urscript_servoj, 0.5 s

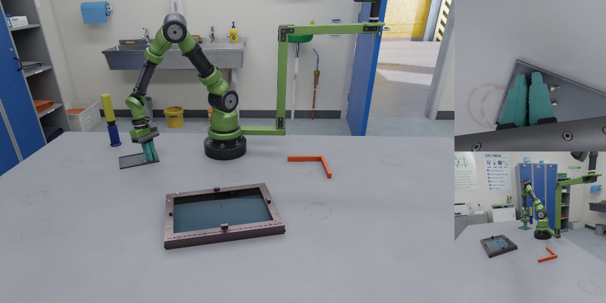R joints 43 27 -36 129 23 48 2, 100 -275 17, 9 14 -99, 85 -52 0, 7. Camera 1145 189 581, -88 -14 -45, -14 99 -4
servoj([0.7474, 0.4797, -0.6357, 2.2458, 0.3968, 0.8457, 0.0357])
rq_move(235)

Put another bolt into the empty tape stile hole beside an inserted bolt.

servoj([0.7081, 0.4371, -0.6647, 2.2446, 0.3313, 0.8867, 0.0703])
rq_move(255)
